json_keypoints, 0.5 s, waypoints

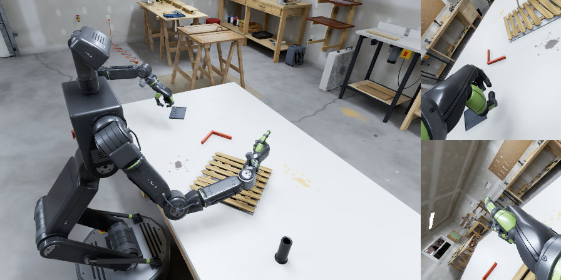R 621 -237 235, 25 96 12, 95 -27 15, 0, tips 68 93 79, 22 37 68, 6 32 58, -11 29 55, -27 37 69. L 403 286 172, -1 0 -100, -82 58 0, 4, tips 18 -34 107, 18 -61 108, 6 -44 74, -10 -40 66, -21 -39 60. Base. Camera -56 -1004 942, 41 70 -59, 88 -48 4
{"right": {"points": [590.7, -352.5, 221.5, 611.2, -234.5, 233.8, 630.2, -239.8, 236.7], "thumb": [67.8, 93.5, 79.3], "index": [21.5, 36.6, 68.3], "middle": [5.5, 31.6, 58.4], "ring": [-11.5, 28.9, 55.5], "little": [-27.5, 36.6, 68.7]}, "left": {"points": [403.3, 286.9, 292.0, 392.9, 293.3, 172.0, 412.3, 279.5, 172.0], "thumb": [17.6, -33.5, 106.7], "index": [18.2, -60.9, 108.2], "middle": [6.1, -43.9, 73.8], "ring": [-9.6, -40.0, 66.1], "little": [-20.8, -39.2, 60.0]}, "base": [0.0, 0.0, 0.000]}

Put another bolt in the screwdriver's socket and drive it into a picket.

{"right": {"points": [589.9, -352.5, 213.8, 610.3, -234.4, 225.6, 629.5, -239.7, 228.5], "thumb": [64.7, 95.2, 79.4], "index": [21.8, 38.2, 64.0], "middle": [5.4, 35.7, 56.1], "ring": [-11.2, 31.4, 52.3], "little": [-27.6, 37.7, 66.4]}, "left": {"points": [403.1, 287.0, 292.0, 393.0, 293.3, 172.0, 412.0, 279.7, 172.0], "thumb": [17.7, -34.1, 106.7], "index": [18.1, -60.0, 107.4], "middle": [6.0, -44.0, 74.0], "ring": [-9.6, -39.9, 66.2], "little": [-20.7, -39.2, 60.1]}, "base": [0.0, 0.1, 0.000]}
